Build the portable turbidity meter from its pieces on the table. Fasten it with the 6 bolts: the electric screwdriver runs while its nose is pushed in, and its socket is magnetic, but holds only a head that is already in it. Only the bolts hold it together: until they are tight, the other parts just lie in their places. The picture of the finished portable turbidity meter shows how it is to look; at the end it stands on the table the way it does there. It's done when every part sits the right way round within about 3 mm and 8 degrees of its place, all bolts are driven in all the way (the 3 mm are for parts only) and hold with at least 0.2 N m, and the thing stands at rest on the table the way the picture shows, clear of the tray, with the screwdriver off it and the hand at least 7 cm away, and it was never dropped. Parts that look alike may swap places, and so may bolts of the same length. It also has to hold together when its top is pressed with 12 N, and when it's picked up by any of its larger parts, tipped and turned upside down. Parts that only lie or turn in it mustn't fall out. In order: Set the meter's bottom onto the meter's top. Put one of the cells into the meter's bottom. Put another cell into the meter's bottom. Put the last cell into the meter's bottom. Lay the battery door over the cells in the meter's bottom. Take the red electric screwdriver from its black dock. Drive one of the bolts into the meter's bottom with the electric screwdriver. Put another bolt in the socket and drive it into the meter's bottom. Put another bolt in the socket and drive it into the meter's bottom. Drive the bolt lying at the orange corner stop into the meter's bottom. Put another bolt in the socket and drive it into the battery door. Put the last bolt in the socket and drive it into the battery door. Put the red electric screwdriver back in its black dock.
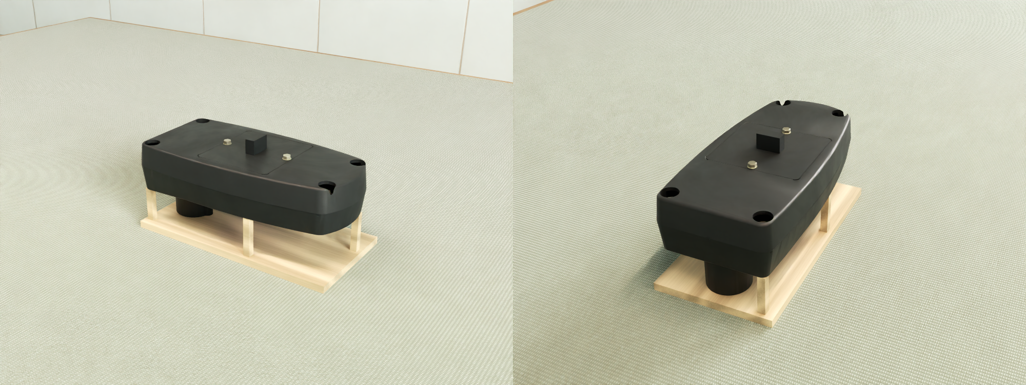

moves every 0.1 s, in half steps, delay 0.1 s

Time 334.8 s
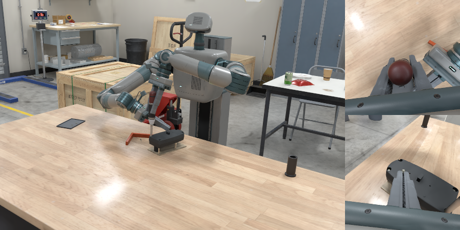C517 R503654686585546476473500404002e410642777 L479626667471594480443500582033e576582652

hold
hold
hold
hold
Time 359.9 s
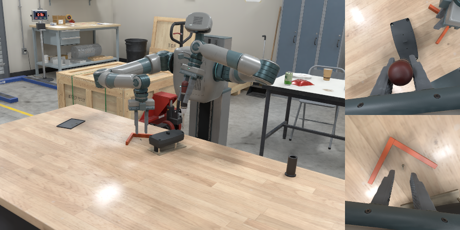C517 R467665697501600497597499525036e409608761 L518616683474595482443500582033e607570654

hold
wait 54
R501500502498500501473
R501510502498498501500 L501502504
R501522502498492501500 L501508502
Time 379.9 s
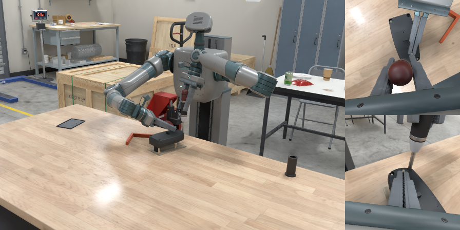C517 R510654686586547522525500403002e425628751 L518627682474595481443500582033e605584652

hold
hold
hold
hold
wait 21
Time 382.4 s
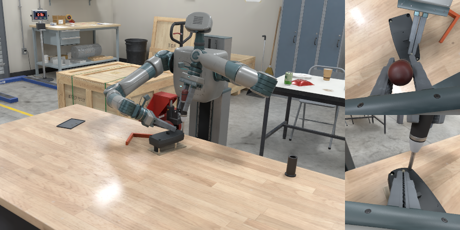C517 R510654686586547522525500403002e425628751 L518627683473595481443500582033e605584652

hold
hold
hold
hold
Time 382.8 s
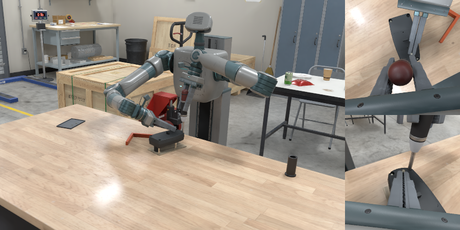C517 R510654686586547522525500403002e425628751 L518627683473595481443500582033e605584652

L499502503
L501494502
L501486502
L501478502
L501474502
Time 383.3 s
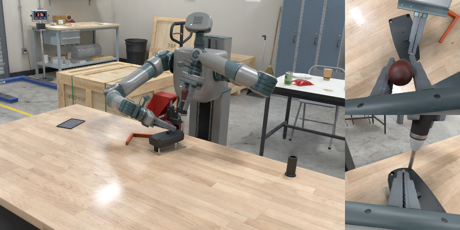C517 R510654686586546522525500403002e425628751 L518626682474595482443500582033e605583652

R501506502 L499460503
R501494502 L488448502
R498478501500502500500 L475434501
R482452498500506494500 L463416499e456446502
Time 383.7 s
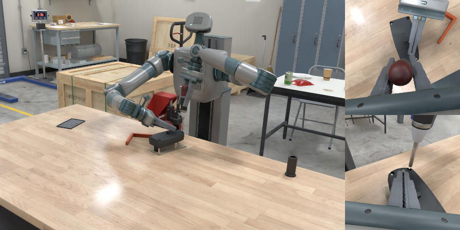C517 R510652686586547522524501403002e425628751 L516617682474595482443500582033e603579652

R463430497501510485500 L457398499
R435422493503518473500 L454388503e454414513
R414424488504524466500 L450384504e456406519
R397428483504528460500 L449384500e456404525
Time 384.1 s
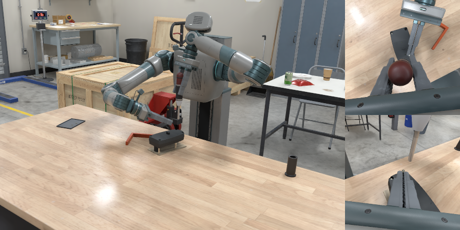C517 R501642684592537515516499401002e419627756 L509602682474595482443500582033e595566654

R395430482504528460500 L444384498498500501500e458402531
R404440485504524464500 L435394497
R424452490504520471500 L421408496e432430528
R451470495 L407442497
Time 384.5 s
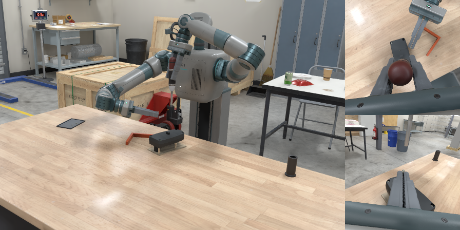C517 R485632681598517502502500400002e414631764 L499585681475595482443500582033e587551658

L400478495
L406514495
L426538496
L454542498
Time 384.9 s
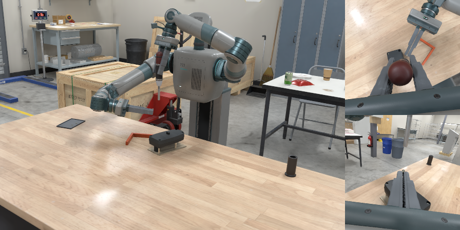C517 R482630681599513499499501400002e413632766 L483584680475595482443501582033e573549660

L479536501
L495522504
hold
hold
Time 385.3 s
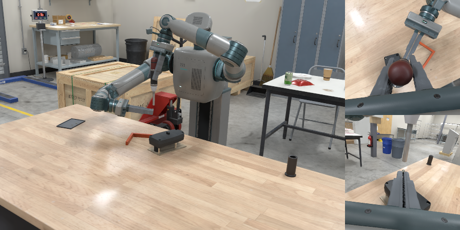C517 R482630681599513499499500400002e413632766 L480589680474595481443501582033e571552660

hold
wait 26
L501500502
L498506501
L496512500
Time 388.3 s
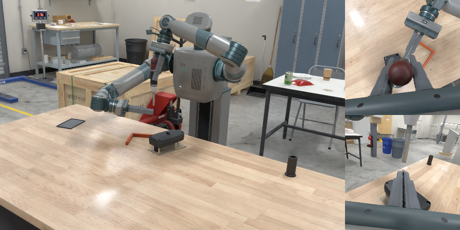C517 R482630681599513499499501400002e413632766 L480590680474595482443501582033e571552659

L498516501
L499514503
R501496504 L501510502
L501508502
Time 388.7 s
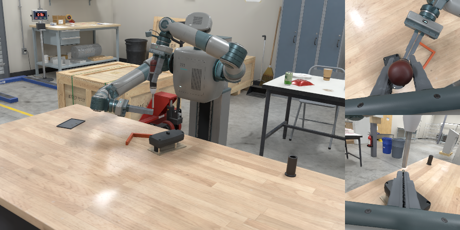C517 R482630681599513499499501400002e413632766 L479593679474595482443501582033e571554659

L503508503
L503510503
L501514502
R501494502499500498500 L501514502
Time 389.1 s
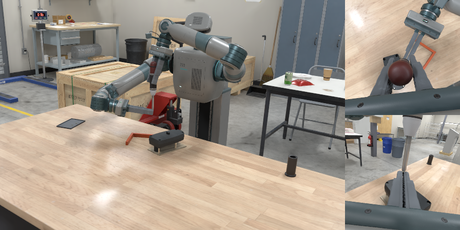C517 R482631681599514499499501400002e413632766 L480594679474595481443501582033e571555658

hold
hold
L501504502
L501498502
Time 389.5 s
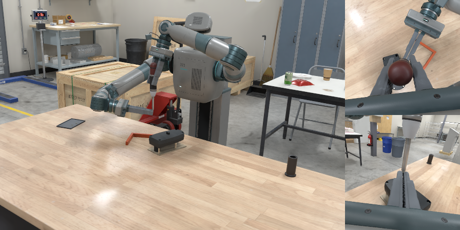C517 R482631681599514499499501400002e413632766 L480595679474595482443501582033e571556658

L501490502
L501490502
hold
L501496502
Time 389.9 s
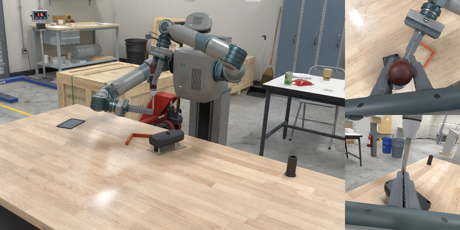C517 R482630681599513499499500400002e413632766 L479594679474595482443501582033e571555658

hold
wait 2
Le474546488
hold
hold
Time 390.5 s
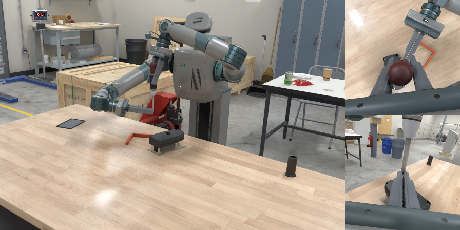C517 R482630681599513499499500400002e413631766 L480594679474595482443501582033e569559657

hold
hold
hold
hold
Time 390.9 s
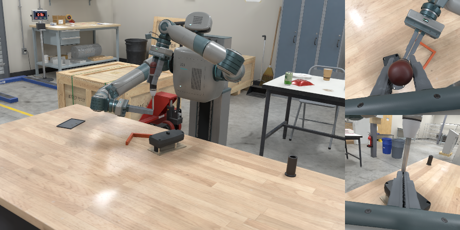C517 R482630681599513499499500400002e413632766 L480594679474595482443500582033e568561657

hold
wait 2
R503498501500500500514
R503498501500500500508
hold
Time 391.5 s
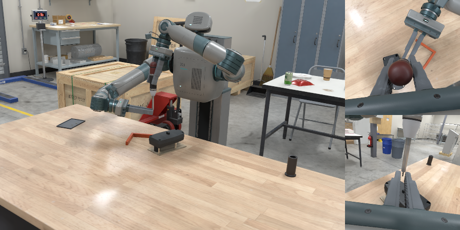C517 R482630681599513499499501400016e413632766 L479594679474595482443501582033e568561657

hold
hold
hold
R501498504
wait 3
L501494504
R501498502 L501484504e502482506
L501470502e507462512
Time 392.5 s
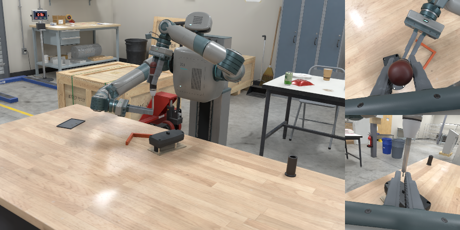C517 R482630681599513499499501400010e413632766 L479594679474595482443501582033e568560657

L501452497
L502442489
L500462461
R499498503 L499498436
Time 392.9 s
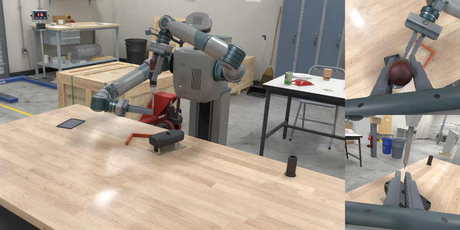C517 R482630681599513499499500400010e413632766 L479587677474595482444501583033e570554659

R477496502503500501500 L500548432e519540482
R449494507508502503505 L501588446
R423498523528506511500 L502612471
R409506543548510520503 L501620491
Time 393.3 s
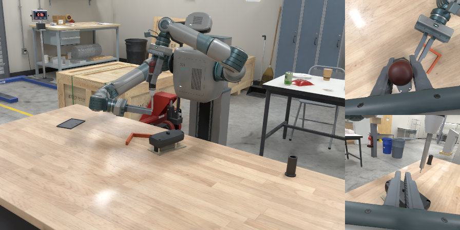C517 R478630681599514499498503400015e411629767 L479596668474595482443500582033e573562656

R408512556566514526500 L500608500
R412516561574518532500 L501590502
R416518562577522533500e445426553 L501556502
R420518560577526533503
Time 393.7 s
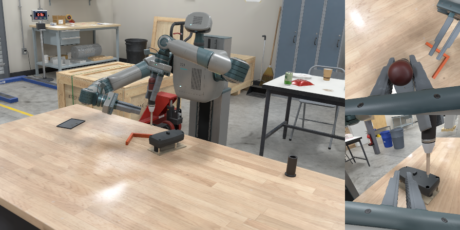C517 R463632689596529499487537408014e401619776 L479614667474595481443501582033e575571653

R418520561575532534500 L503506501
R418520561575534534500
R417520564573538534500
R419520563570542533504
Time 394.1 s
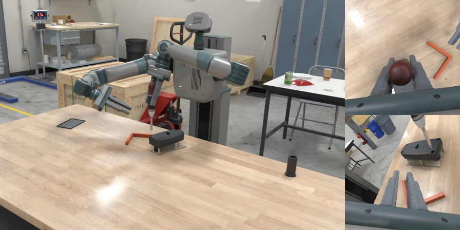C517 R449636699588547499463567436017e393608786 L479616667474595482443501582033e575572653

R416522562568546534500
R418522559566548533500
R415522558564550533500
R415522558562554534503e484442547
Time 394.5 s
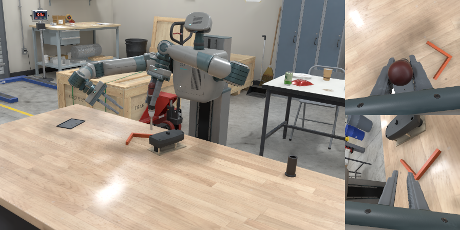C517 R436640709578563499439575477021e389599796 L479616667474595482443501582033e575572653

R416518560560558533500
R416518562556560534500
R416518562553562533500
R416518560550564535504
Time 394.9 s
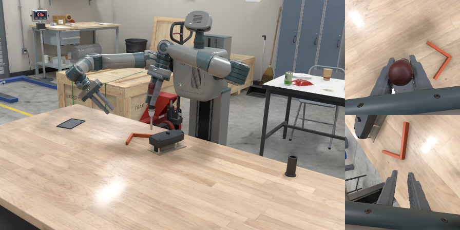C517 R421643718564577499426562524024e386590805 L479616667474595481443501582033e575572653

R414518560547568534500
R414518560543570535500
R414516560541572534500
R414514560536572533503e498464546
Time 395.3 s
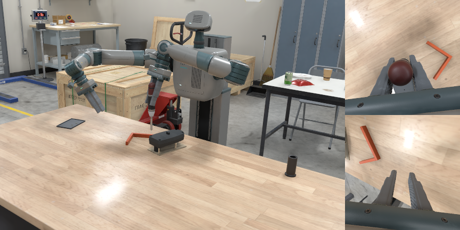C517 R405647729546589499436533570028e385584815 L479616667474595482443501582033e575572653

R414514560532574535500
R412514561530576534500
R414514560525578533500
R416514560522580535504
